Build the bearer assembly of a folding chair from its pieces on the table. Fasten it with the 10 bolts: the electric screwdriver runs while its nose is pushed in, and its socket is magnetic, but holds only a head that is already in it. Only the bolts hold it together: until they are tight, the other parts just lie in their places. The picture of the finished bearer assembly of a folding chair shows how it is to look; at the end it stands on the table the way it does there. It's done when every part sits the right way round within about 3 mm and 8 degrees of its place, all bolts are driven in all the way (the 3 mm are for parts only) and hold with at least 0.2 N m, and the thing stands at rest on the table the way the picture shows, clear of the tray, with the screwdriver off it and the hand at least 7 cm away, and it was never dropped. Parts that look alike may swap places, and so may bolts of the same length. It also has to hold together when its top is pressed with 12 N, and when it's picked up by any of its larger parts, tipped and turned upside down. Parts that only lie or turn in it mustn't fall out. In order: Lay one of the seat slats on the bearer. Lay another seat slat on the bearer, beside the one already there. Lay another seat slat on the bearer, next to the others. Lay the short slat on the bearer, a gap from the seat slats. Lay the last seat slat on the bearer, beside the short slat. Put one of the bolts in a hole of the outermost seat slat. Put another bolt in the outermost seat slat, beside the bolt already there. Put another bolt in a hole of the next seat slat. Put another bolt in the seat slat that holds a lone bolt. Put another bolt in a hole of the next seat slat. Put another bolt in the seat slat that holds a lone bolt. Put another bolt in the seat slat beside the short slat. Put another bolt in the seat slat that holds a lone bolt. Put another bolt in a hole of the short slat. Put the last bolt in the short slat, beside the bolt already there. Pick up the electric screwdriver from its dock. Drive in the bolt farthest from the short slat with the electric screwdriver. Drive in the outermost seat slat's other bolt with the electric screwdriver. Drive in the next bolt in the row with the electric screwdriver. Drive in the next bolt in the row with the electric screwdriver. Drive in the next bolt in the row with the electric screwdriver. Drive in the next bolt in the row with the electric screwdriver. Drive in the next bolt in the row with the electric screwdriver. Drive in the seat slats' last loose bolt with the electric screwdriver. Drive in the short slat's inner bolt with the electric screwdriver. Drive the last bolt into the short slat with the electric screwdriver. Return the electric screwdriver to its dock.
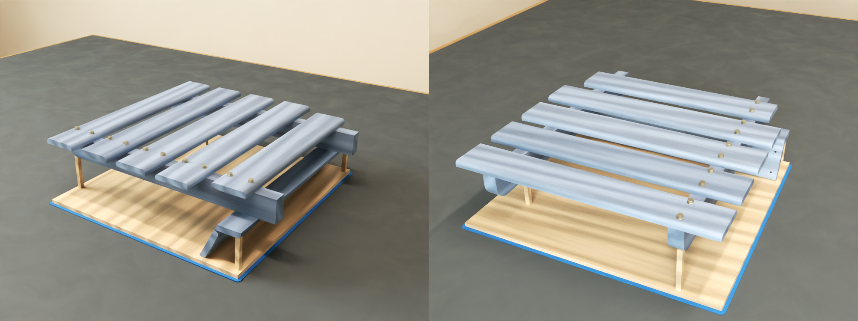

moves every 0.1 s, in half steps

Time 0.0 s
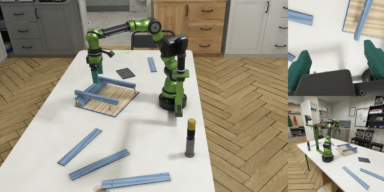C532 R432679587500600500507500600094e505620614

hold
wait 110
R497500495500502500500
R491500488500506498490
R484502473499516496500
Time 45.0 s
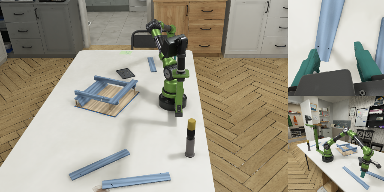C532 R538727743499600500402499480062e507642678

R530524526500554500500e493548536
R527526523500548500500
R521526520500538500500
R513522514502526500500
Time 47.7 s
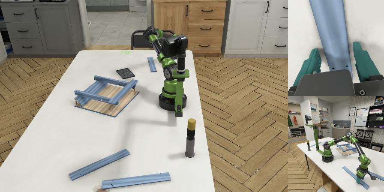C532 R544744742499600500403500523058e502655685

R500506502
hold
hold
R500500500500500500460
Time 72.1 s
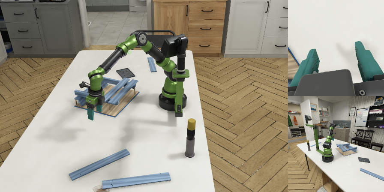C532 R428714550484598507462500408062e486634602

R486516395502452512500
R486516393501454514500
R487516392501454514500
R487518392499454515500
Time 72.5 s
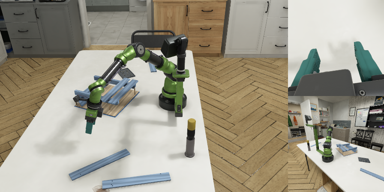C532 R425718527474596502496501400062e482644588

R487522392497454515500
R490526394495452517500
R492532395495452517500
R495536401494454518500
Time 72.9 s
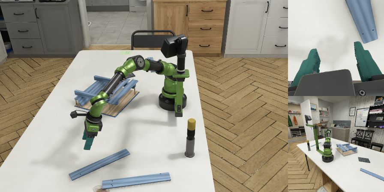C532 R424724504465593489531501405062e482657576

R496538415493460516500
R498538431492468512500
R500532453493478508500
R499522474495488505500
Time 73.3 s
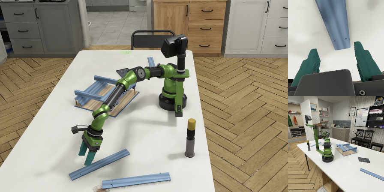C532 R424732489461589477553501415062e483668570

R498510488
hold
hold
R500500500500498500500
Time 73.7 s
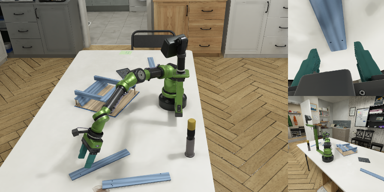C532 R424733487461588475554500416062e483669569

hold
R500500500500500500500
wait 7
R500502500500500500497
R500506502
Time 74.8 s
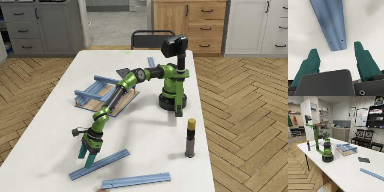C532 R424733487461588474555500416062e482669569

R502512502500500500506
R504520501
R506530501
R505534503
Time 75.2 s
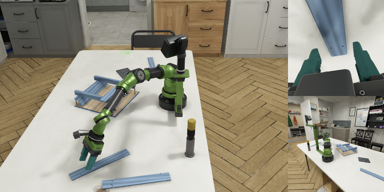C532 R424737487461588474555500416058e482670569

R503534504500502500500
R503528504
R502518502
R500510500
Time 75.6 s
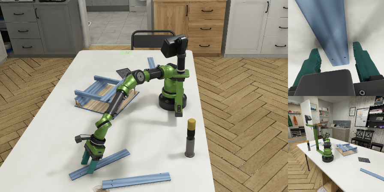C532 R425743488460588475554500416058e482671569

hold
hold
R500500500500500500460
R500500500500500500460
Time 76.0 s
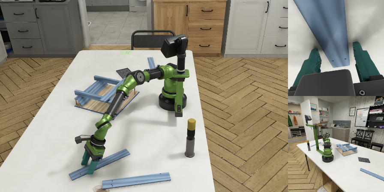C532 R425744488460588475554500416057e482672569

R500500500500500500460
R500500500500500500460
R500500500500500500490
R500500500500500500490
R500500500500500500490
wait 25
R500494502
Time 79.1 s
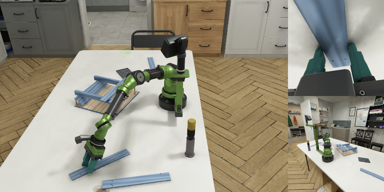C532 R425744488460588475554500416043e482672569

R501488504
R499476515500506500500
R500464529500514500500e496462521
R502456547500524500500
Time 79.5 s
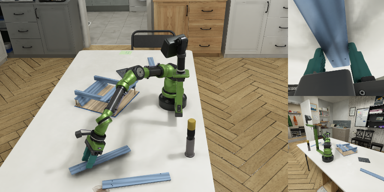C532 R425738493458588477548500412043e481666572

R505452564500532500500
R504456579502536500500
R506462587502540498500
R507468592502542498500
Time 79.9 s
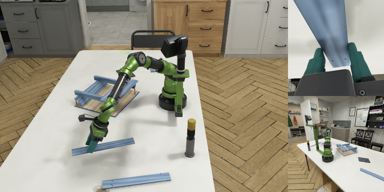C532 R426729509454588489522500402043e484651579

R506472595500542500500
R506474595500542500500
R506476597502542498500
R506478597502542498500
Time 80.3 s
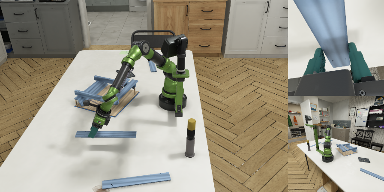C532 R427723530453588504492500400043e489639587

R506480597502542500500
R506482597502544500500
R508484594500542500500
R508486594500542500500
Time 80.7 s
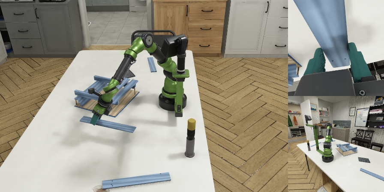C532 R429719551456588518461500408043e493632594

R505486593500542498500
R505484593502542498500
R508484594502542500500
R510484596500542500500
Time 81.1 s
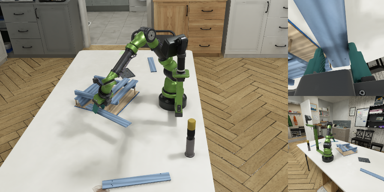C532 R430716571464588531435500424043e497627601

R512488596500540500500
R512488596502540500500
R512488594500542498500
R512490594500542498500
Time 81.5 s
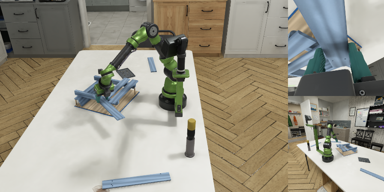C532 R432713592476589540415500448043e500623607

R512492594500540500500
R509494592502542500500
R509494592500542500500
R511496592500540500500
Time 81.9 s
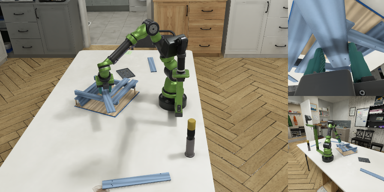C532 R435712612489588545403500477043e502621612

R514496595500540500500
R514496595502542500500
R514498593502542500500
R515502591500540500500
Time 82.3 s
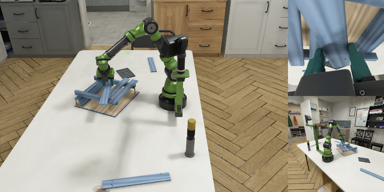C532 R438712632504588547400500508043e501621617

R513506591500540500500
R513512589500540500500
R510518584500538500500
R506524568500530500500
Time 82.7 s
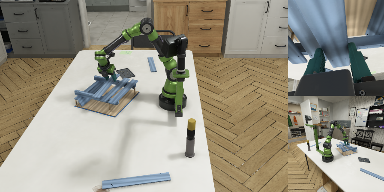C532 R440715651517588544407500536043e497623622

R504530550500524500500
R502528530500514500500
R501522516500506500500
R501514504
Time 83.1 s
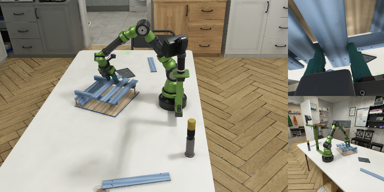C532 R440720657521588542410500544043e492625624

R500508500
R500504498
hold
hold
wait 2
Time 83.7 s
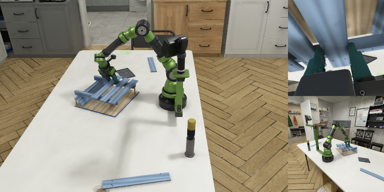C532 R441721657521588542410500544043e492626624

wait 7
R500502500
R500504500
R500506500
R500506500
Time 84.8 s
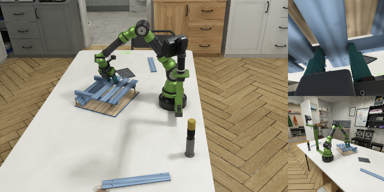C532 R440722657521588542410500544043e491626624

R500506500
R500504500
R500504500
hold
hold
R500500500
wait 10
R500500500500500500514
R500500500500500500504
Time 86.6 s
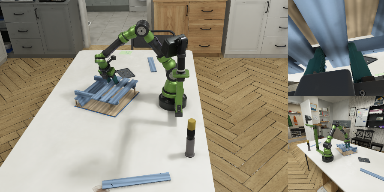C532 R441723657521588542410500544043e491626624

hold
hold
hold
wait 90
R500498500
